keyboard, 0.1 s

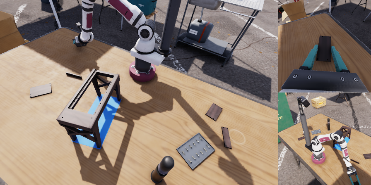R -405 562 942, -53 56 64, 82 14 55, 46. Camera 619, 5 76 65, 100 -7 0

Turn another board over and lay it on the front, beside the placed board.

> a2 r15 s18 k3 e4 j5 x7
